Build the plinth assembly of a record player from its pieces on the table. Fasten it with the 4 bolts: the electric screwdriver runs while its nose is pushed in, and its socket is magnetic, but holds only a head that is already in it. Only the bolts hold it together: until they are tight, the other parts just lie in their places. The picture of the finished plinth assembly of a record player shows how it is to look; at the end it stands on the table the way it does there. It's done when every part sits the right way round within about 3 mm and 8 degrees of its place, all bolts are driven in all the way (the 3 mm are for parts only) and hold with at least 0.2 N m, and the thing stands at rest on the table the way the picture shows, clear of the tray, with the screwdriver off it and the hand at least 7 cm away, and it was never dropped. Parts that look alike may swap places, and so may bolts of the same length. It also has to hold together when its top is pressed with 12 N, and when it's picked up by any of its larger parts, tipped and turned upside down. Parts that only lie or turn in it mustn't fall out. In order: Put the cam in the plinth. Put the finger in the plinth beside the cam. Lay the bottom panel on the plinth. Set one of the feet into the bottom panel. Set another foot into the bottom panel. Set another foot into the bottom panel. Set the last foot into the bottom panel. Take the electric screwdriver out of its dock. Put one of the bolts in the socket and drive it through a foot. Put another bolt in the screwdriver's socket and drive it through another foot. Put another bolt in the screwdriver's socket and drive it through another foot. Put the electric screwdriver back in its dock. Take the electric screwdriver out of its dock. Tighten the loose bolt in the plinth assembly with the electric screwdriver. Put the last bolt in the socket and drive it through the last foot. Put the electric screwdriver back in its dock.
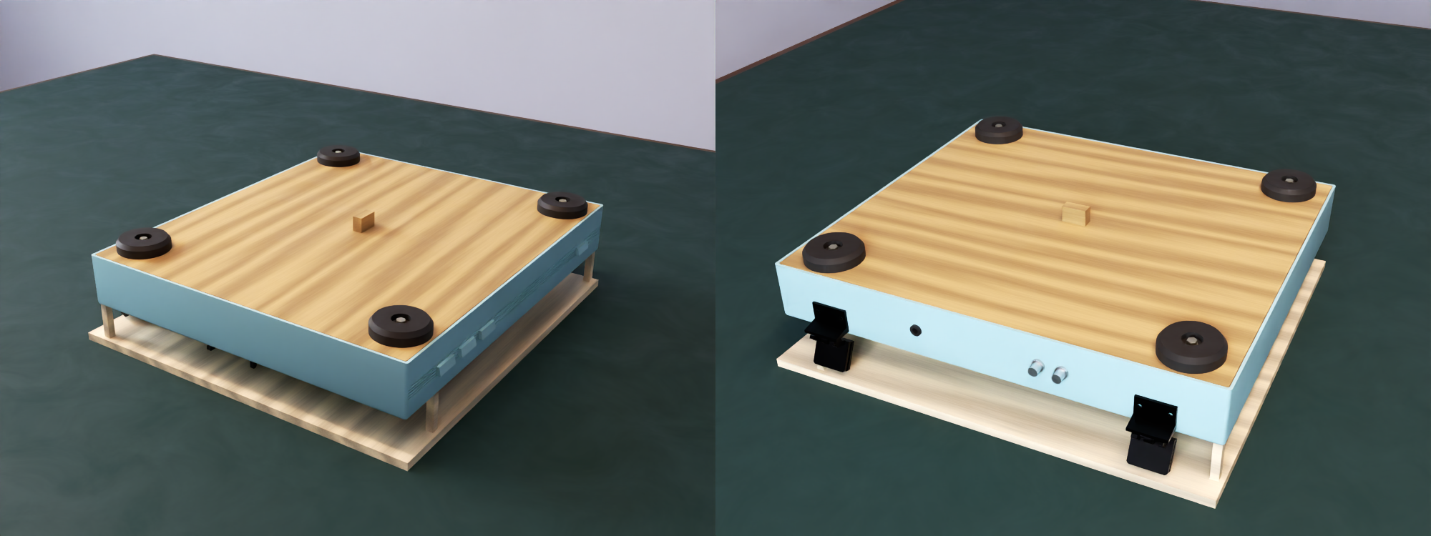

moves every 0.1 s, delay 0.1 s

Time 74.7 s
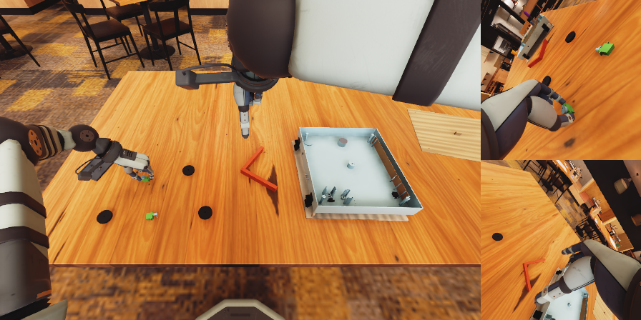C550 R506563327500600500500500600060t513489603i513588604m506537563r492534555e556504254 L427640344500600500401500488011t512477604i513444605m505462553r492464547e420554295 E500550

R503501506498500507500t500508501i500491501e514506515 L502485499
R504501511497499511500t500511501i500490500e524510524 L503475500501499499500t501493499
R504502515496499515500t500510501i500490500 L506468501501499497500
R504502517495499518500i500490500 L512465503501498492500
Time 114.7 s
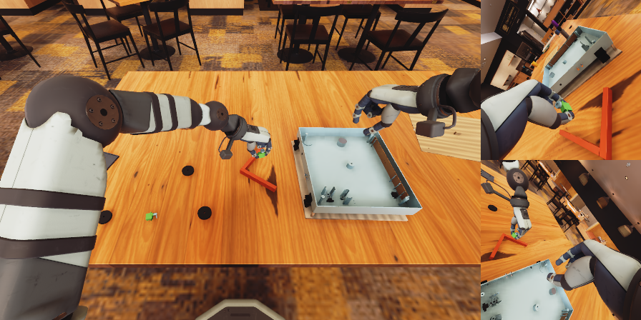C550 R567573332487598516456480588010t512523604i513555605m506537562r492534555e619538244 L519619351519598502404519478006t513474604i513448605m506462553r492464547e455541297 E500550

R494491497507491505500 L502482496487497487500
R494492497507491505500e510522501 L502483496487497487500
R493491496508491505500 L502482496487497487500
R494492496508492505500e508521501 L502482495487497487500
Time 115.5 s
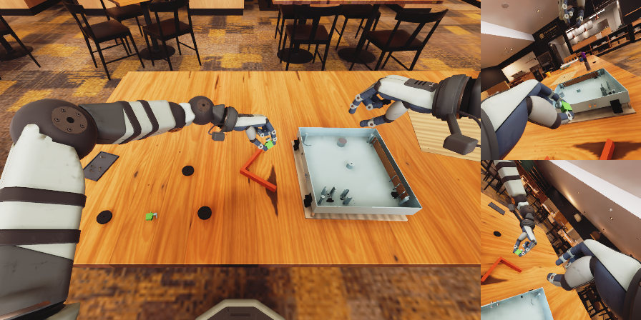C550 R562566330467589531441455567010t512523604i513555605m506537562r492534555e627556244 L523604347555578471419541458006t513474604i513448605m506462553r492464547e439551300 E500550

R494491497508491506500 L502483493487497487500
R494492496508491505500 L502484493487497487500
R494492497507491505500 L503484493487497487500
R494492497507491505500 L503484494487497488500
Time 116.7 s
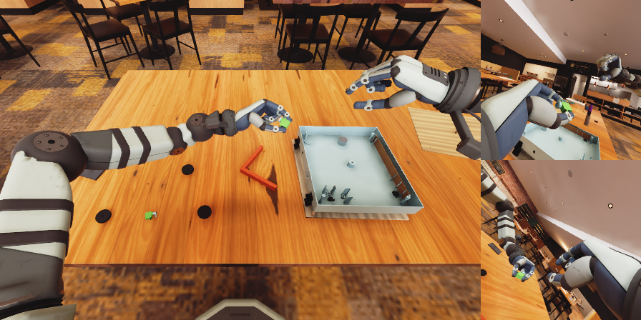C550 R554554328434566538437425521010t512523604i513555605m506537562r492534555e629564243 L529580340587513453452543423006t513474604i513448605m506462553r492464547e427566301 E500550

R493492497508491505500 L504482493487497487500
R493493498507492505500 L504483492487497487500
R492494499506493505500 L504484492487497487500
R489497500506493504500 L504484493487496487500
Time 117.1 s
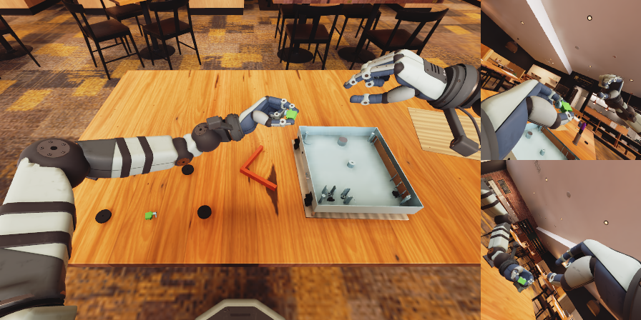C550 R552551327426557535441419506010t512523604i513555605m506537562r492534555e628563246 L531572337589487457463535414006t513474604i513448605m506462553r492464547e426570301 E500550

R486502502504495503500 L504483493487496487500
R483506504502497502500 L504484492487497487500
R483508505 L504485492488498488500
R485508505 L503487493490498490500
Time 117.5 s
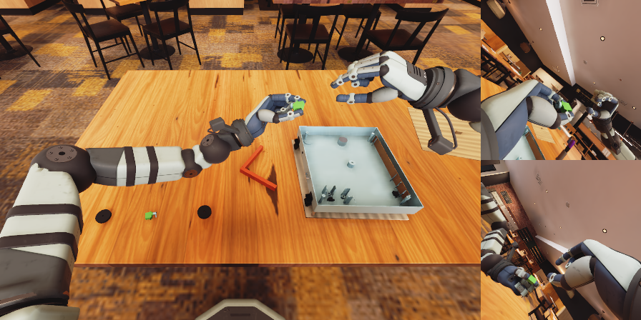C550 R546552329421552533444417498010t512523604i513555605m506537562r492534555e626561251 L533564335586463466473523407006t513474604i513448605m506462553r492464547e427574301 E500550

R488506503 L502491495493498493500
R491503502 L501493496495498495500
R495501500
hold
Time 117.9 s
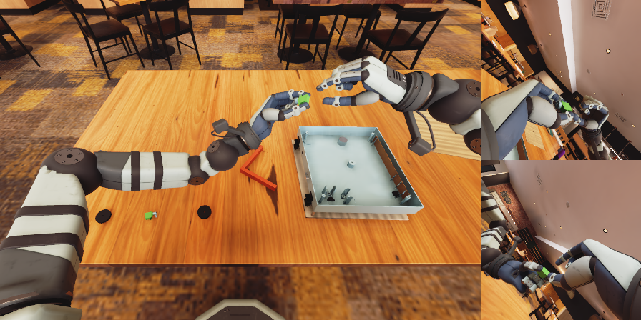C550 R542555330421552533444417498010t512523604i513555605m506537562r492534555e625559254 L534561334583452472477516404006t513474604i513448605m506462553r492464547e428577302 E500550

hold
hold
hold
hold
hold
hold
hold
Lt501492498
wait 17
R497501500
R494503501
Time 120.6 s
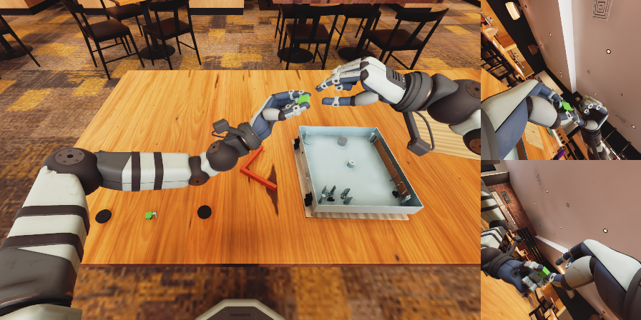C550 R542555330421552533444417498010t512523604i513555605m506537562r492534555e625559254 L534561334583452472477516404006t513474604i513448605m506462553r492464547e429577302 E500550

R490505502501500499500
R488507502
R488508503500501499500
R489507503
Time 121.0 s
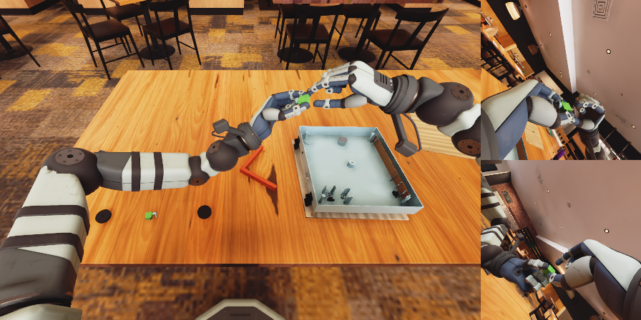C550 R538558332422552534444417497010t512523604i513555605m506537562r492534555e624559257 L534561334583452472477516404006t513474604i513448605m506462553r492464547e429577302 E500550

R492504502
R495501500
R498500499
hold
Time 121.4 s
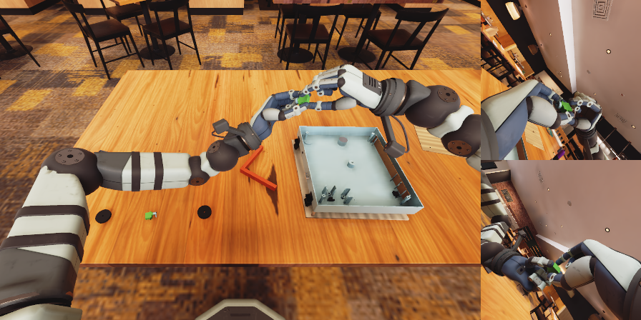C550 R535559333422553534443418498010t512523604i513555605m506537562r492534555e623558259 L534561334583452472477516404006t513474604i513448605m506462553r492464547e429577302 E500550

Rt500503500i500497500
Rt500505500i500496500
Ri500495500
Rt500504500i500495500
Rt500504500i500495500
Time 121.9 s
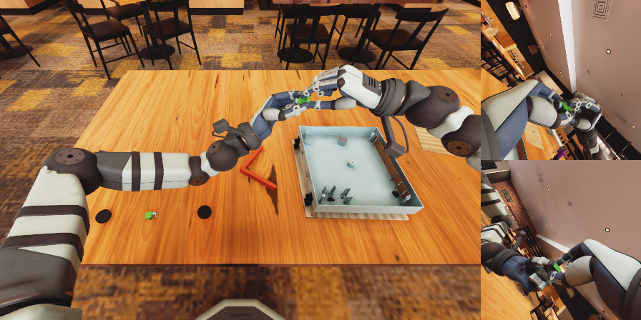C550 R535559333422553534443418498004t512527604i513551605m506537562r492534555e623558259 L534561334583452472477516404006t513474604i513448605m506462553r492464547e429577302 E500550

Rt500504500i500495500
Rt500504500i500498500 Lt502492498
Rt501502499i501496499
Rt501506498i501492497m500500498r500500499
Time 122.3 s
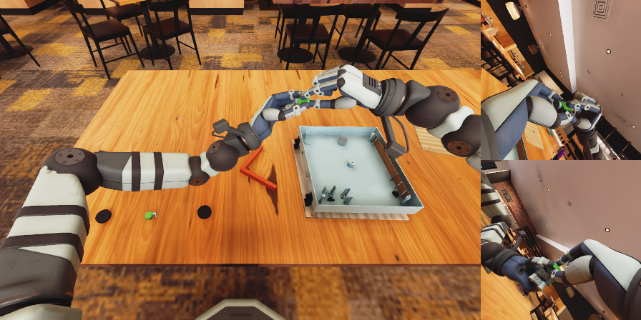C550 R536559333422553534443418498000t512530605i513549606m506537562r492534555e623558259 L534561334583452472477516404006t513474604i513448605m506462553r492464547e429577302 E500550

Rt501507497i502490496m500500497r500500497
Lt501492498
Rt501508498m500500497
Rm500500497r500500498
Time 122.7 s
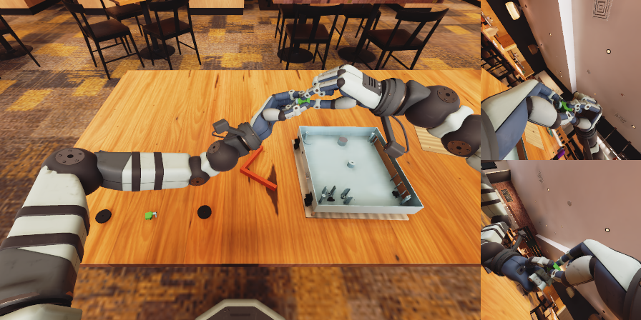C550 R535559333422553534443418498000t513530604i514548605m506537560r492534553e623558259 L534561334583452472477516404006t513474604i513448605m506462553r492464547e429577302 E500550

Rr500500498
Ri501491497m500500497r500500498
Rr500500498
Rm500500498r500500498
Rm500500498r500500498
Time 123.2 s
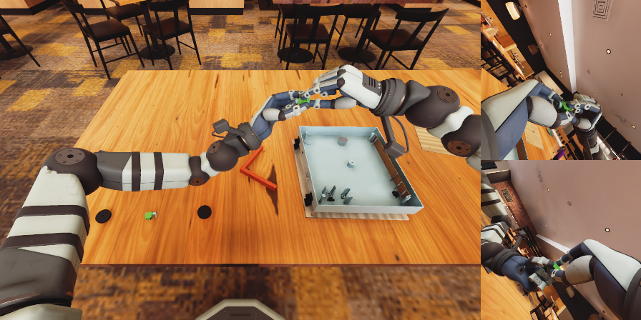C550 R535559333422553534443418498000t513531604i513548605m506537555r492534550e623558259 L534561334583452472477516404006t513474604i513448605m506462553r492464547e429577302 E500550

Rm500500498r500501498
hold
Rm500501498
Rr500501499
hold
Rt500508497
Rr500501500
hold
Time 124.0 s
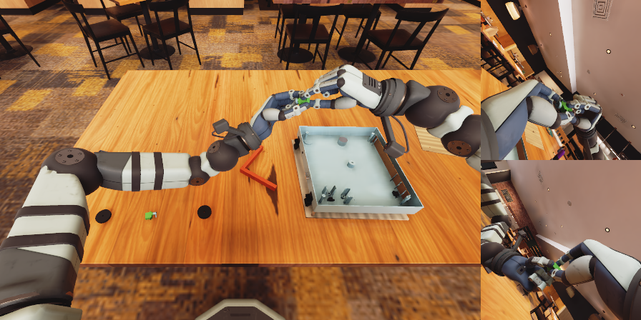C550 R535559333422553534443418498000t513531604i513548605m506538552r492535547e623558259 L534561334583452472477516404006t513474604i513448605m506462553r492464547e429577302 E500550

hold
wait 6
Rt501508498
hold
hold
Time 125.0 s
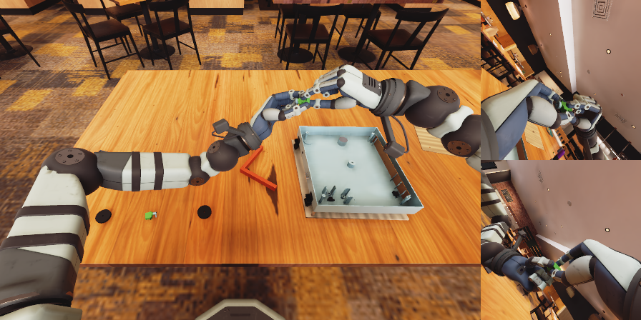C550 R535559333422553534443418498000t512531604i513548605m506538552r492536547e623558259 L534561334583452472477516404006t513474604i513448605m506462553r492464547e429577302 E500550

hold
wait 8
Lt500496499i500504499
Lt500501500i500501500
Li500499500
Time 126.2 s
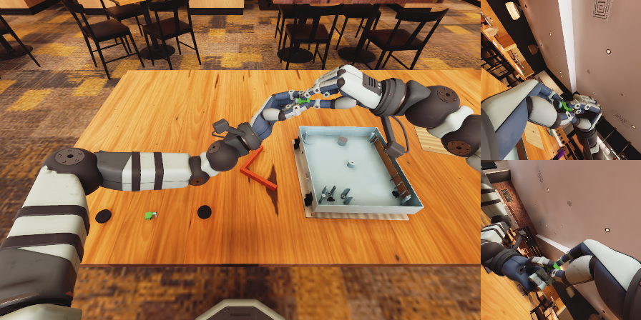C550 R535559333422553534443418498000t513531604i513548605m506538552r492536547e623558259 L534561334583452472477516404007t513474604i513448605m506462553r492464547e429577302 E500550

hold
Rt501508497 Lt500501500i500499500
Li500499500
Lt501505500i500495500
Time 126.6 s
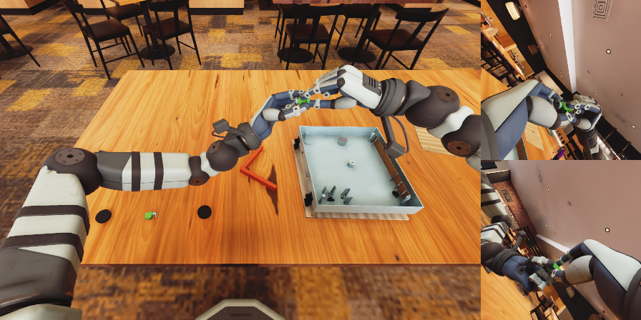C550 R536559333422553534443418498000t513531604i513548605m506538552r492536547e623558259 L534561334583452472477516404009t512476604i513446605m506462553r492464547e429577302 E500550

Lt501508500i500491500m500500502r500501504
Lt500509500i500490500m500502506r500502505
Lm500502507r500502506
Lm500501506r500501505
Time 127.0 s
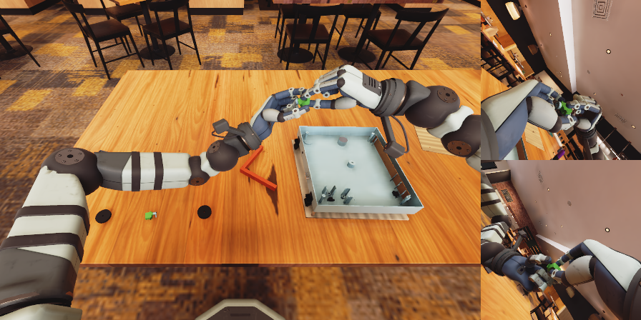C550 R536559333422553534443418498000t513530604i513548605m506538552r492536547e623558259 L534561334583452472477516404020t513484604i513437605m506464556r492466550e429577302 E500550

Lt500502500m500499504r500500504
Lm500499503
hold
L495501500
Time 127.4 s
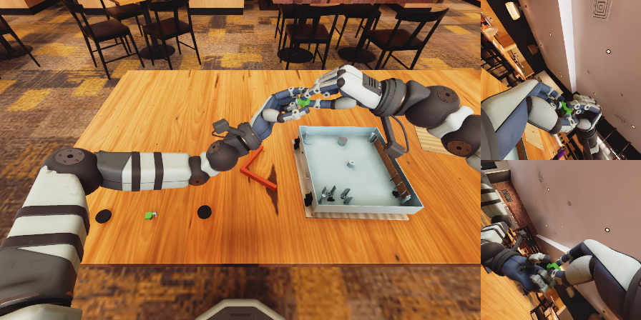C550 R535559333422553534443418498000t513530604i513548605m506538552r492536547e623558259 L534561334583452472477516404024t513486604i513435605m506464562r492466555e429577302 E500550

L489506503
R502499498500500499500 L480510505500500501500
R507498496500500498500 L470513506501500504500
R513503494498499495500 L465511504502500509500
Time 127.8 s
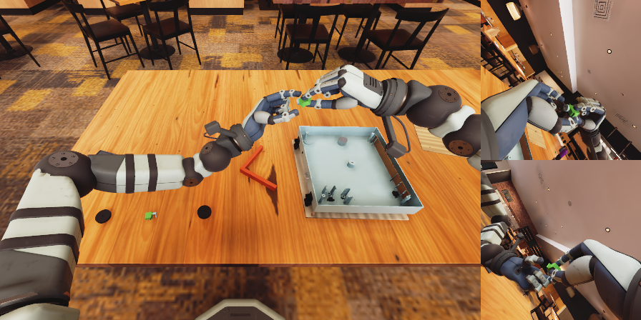C550 R536559333423553534443418498000t513530604i513548605m506538552r492536547e623558258 L529564335584453472477516404024t513486604i513435605m506463562r492466555e426578301 E500550

R518514492496498490500 L465506500503499514500
R521524492495498486500 L467502498504499517500
R523529492494497484500 L469501497504499519500
R524531492494497483500 L470501497504499519500
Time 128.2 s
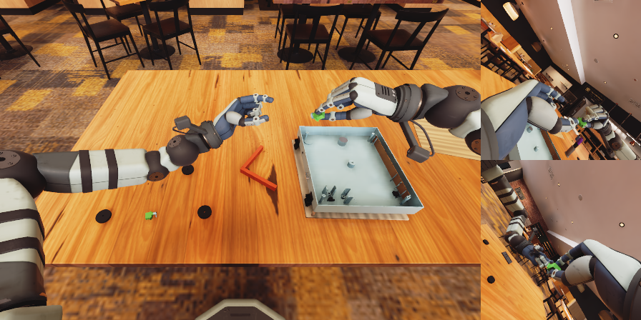C550 R545567330431566529431428501000t513530604i513548605m506538552r492536547e625558254 L515567336592473472475515404024t513486604i513435605m506463562r492466555e411570294 E500550

R524533492494497483500 L470501497504499519500
R524533492494497483500 L470500497504499519500
R524533493493497483500 L470499498504499519500
R523532493493498483500 L470499498504499519500
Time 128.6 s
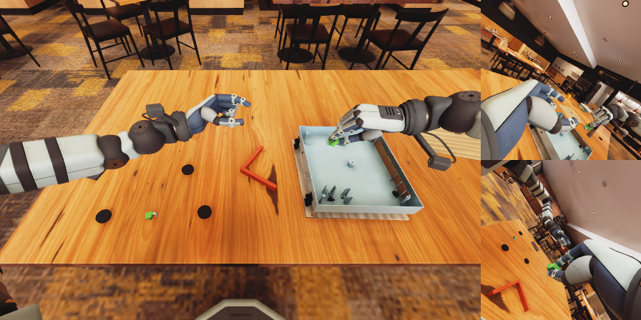C550 R556582327448583519416446503000t513530604i513548605m506538552r492536547e625556251 L503569335596501473473513405024t513486604i513435605m506463562r492466555e400558283 E500550

R523532493494498483500 L470500498504498519500
R523533493494497483500 L471501497504498519500
R523533493494497483500 L471501497504499520500
R522533494494497483500e488483513 L472501498504499520500e493487480
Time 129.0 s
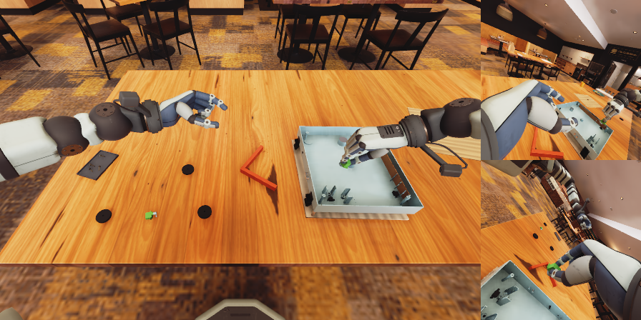C550 R567597324469595509405468504000t513530604i513548605m506538552r492536547e623549252 L490570335593529476472511405024t513486604i513435605m506463562r492466555e393549271 E500550

R522532493494497483500 L472500498504499519500
R519531494495498486500 L473500497504499519500
R512528496497499491500 L473500497504499519500
R506525497498499495500 L473500496504499519500
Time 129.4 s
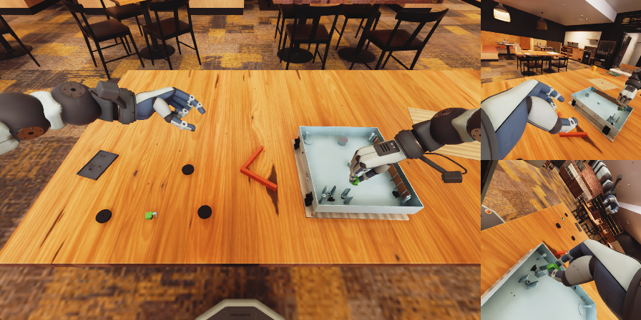C550 R576610322489599501401489502000t513530604i513548605m506538552r492536547e619543257 L478572334581555480471508405024t513486604i513435605m506463562r492466555e391544262 E500550

R502520498 L473501496504499520500
R500513499 L473502497504499520500
R500505499 L473501498504498519500
L473501497504498519500e506486490
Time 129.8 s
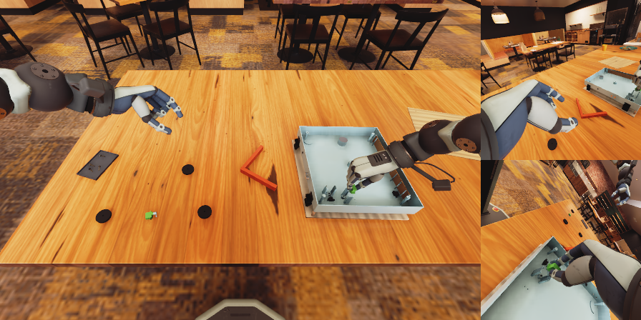C550 R577618321492600500400492501000t513530604i513548605m506538552r492536547e618544260 L466573334563576485471506404024t513486604i513435605m506463562r492466555e391537255 E500550

L473501496504499519500e504491493
L473502496504499519500e502495496
L472502496504499519500e501497498
L472503497504499520500e501498500
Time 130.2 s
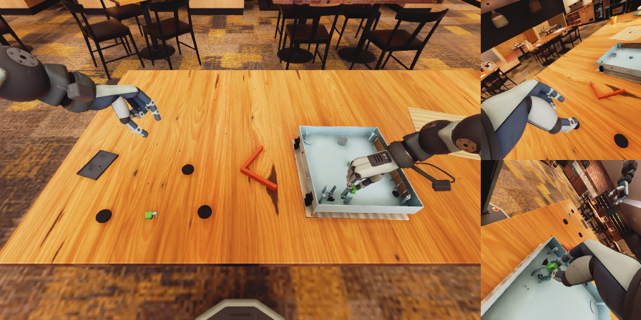C550 R577618321492600500400492501000t513530604i513548605m506538552r492536547e618544260 L454575333540591492472504404024t513486604i513435605m506463562r492466555e393533252 E500550

L473503497504498520500e502498502
L475503497503498519500e502498502
L476503496503499517500e502498502
L480502497503499515500
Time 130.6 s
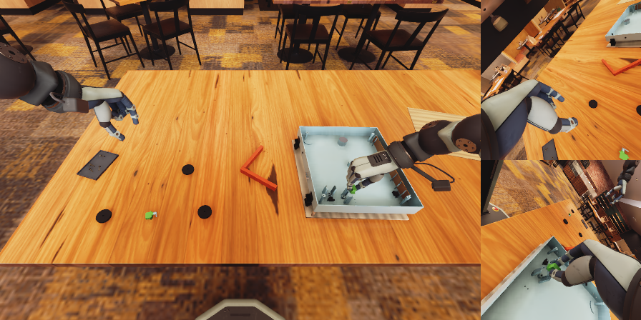C550 R577618321492600500400492501000t513530604i513548605m506538552r492536547e618544260 L442576332514599497474501404024t513486604i513435605m506463562r492466555e393533251 E500550

L486501498502499511500e501499502
L492501498501499506500
L496501499
hold
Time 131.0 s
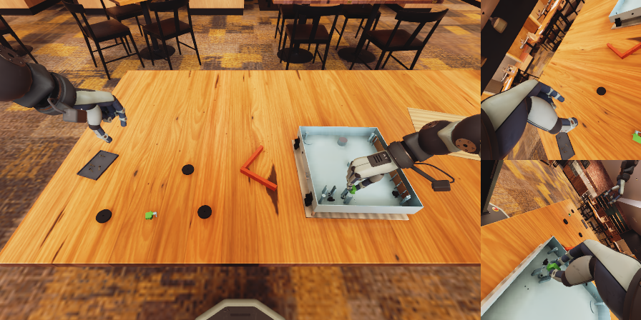C550 R577618321492600500400492501000t513530604i513548605m506538552r492536547e618544260 L436577332501600500475500403024t513486604i513435605m506463562r492466555e393533252 E500550

hold
hold
hold
L500499499
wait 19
Rt502509497
hold
hold
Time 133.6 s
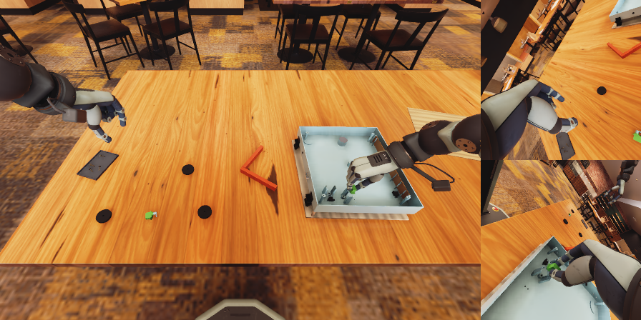C550 R577618321492600500400492501000t513530604i513548605m506538552r492536547e618544260 L436577332501600500475500403024t513486604i513435605m506463562r492466555e393533252 E500550

hold
hold
hold
hold
Rt501509497
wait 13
Rt500509497
hold
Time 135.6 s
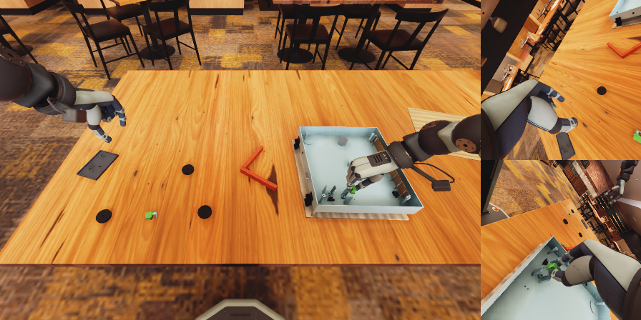C550 R577618321492600500400492501000t513531604i513548605m506538552r492536547e618544260 L436577332501600500475500403024t513486604i513435605m506463562r492466555e393533252 E500550

hold
hold
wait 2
Rt501508497
hold
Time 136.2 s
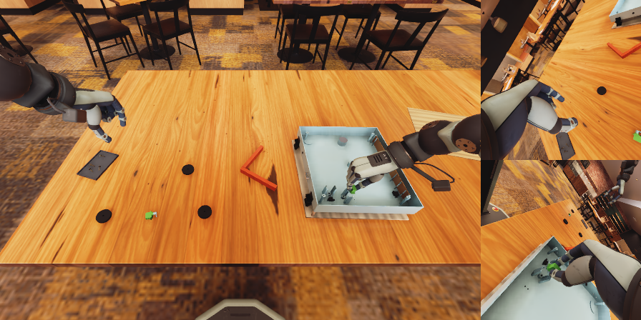C550 R577618321492600500400492501000t512531604i513548605m506538552r492536547e618544260 L436577332501600500475500403024t513486604i513435605m506463562r492466555e393533252 E500550

hold
hold
hold
R500501499499500500500
R501502500497500500500
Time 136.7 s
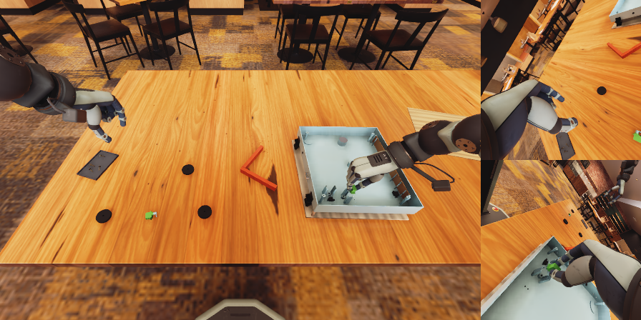C550 R577618321492600500400492501000t512530604i513548605m506538552r492536547e618544260 L436577332501600500475500403024t513486604i513435605m506463562r492466555e393533252 E500550

R501503501495500500500
R500504501494500500500
R500504501493500500500t502509498
R499503500493500501500
